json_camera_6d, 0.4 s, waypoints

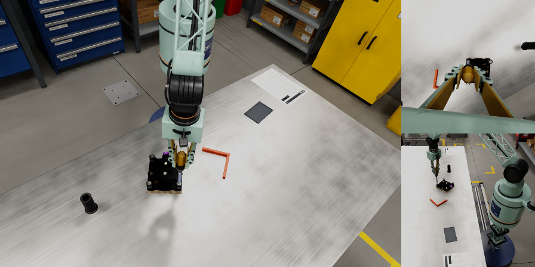R -70 98 941, -10 64 76, -99 -14 0, 32. Base. Camera 1011, 9 -64 -76
{"arm": {"position": [-0.070, 0.098, 0.941], "rotation": [-0.108, 0.757, -0.645, -0.989, -0.145, -0.005], "gripper": 0.032}, "base": [0.000, 0.000, 0.000]}

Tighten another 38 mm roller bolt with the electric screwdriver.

{"arm": {"position": [-0.070, 0.100, 0.944], "rotation": [-0.108, 0.757, -0.644, -0.989, -0.145, -0.004], "gripper": 0.000}, "base": [0.000, 0.000, 0.000]}
